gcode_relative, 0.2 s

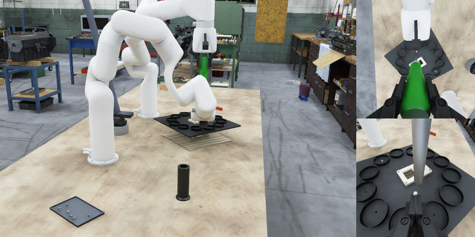R 430 -85 130, -18 84 -51, 98 20 0, 2. L 427 -58 379, 1 -2 -100, -98 -18 -1, 34. Camera 630 -1581 596, -19 94 -29, 98 21 2

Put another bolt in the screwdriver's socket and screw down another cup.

T1 G91 G1 X0.0 Y0.0 Z0.0 A0.0 B0.0 C0.0 S0.5
T2 G91 G1 X-1.9 Y0.3 Z-9.0 A0.0 B0.0 C0.0 S0.0
